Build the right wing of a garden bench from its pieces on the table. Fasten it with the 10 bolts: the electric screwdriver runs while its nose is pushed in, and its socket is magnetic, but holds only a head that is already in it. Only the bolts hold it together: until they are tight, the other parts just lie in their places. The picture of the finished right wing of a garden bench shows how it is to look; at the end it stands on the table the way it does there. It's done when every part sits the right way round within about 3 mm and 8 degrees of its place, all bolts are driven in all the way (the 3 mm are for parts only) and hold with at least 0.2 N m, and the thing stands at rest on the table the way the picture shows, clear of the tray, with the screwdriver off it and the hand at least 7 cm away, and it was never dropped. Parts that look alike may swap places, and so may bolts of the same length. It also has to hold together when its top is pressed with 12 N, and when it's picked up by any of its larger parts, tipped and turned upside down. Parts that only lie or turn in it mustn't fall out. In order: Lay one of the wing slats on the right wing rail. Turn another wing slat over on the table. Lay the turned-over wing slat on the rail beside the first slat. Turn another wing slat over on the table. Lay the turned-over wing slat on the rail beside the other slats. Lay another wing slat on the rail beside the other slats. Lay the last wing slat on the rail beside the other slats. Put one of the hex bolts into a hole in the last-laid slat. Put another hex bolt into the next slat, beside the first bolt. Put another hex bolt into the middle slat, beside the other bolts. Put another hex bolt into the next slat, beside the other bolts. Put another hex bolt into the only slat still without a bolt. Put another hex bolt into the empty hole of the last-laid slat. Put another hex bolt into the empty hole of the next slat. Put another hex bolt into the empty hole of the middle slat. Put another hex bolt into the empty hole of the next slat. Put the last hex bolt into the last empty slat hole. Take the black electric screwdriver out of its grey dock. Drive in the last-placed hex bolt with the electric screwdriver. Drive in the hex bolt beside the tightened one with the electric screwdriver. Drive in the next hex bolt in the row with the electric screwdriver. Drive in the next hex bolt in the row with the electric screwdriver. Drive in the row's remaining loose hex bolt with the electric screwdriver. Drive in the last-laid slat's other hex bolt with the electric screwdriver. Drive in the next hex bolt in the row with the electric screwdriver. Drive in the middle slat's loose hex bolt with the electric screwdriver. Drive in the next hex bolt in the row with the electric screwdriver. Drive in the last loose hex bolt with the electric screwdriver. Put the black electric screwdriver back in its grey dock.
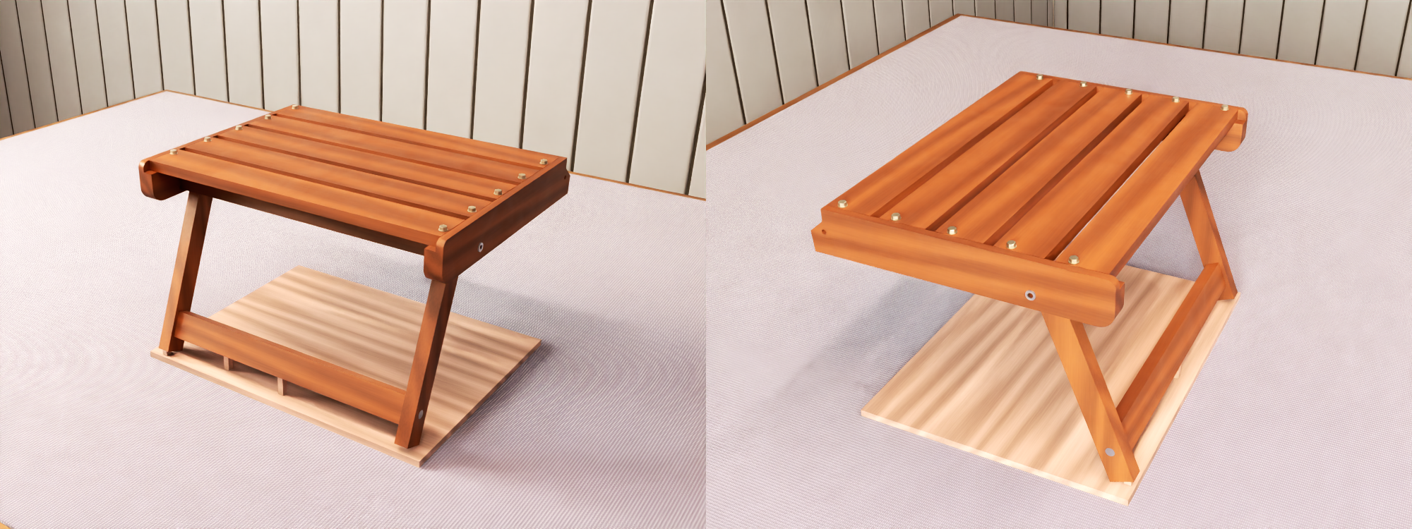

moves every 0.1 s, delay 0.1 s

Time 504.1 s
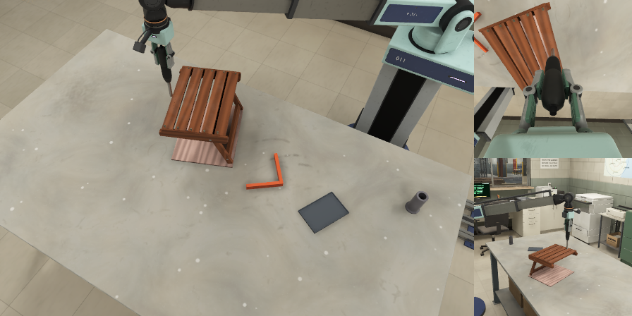C557 R441697461499600500408499539030e466645469

R490496446
R491502453
R493507464500500500500
R496511478
R499511491
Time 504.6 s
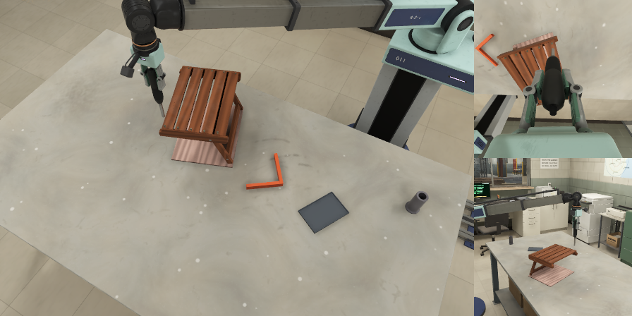C557 R437697440500600501408500539030e461645448

R500507498
hold
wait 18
R501502500
R501506500
R501508500
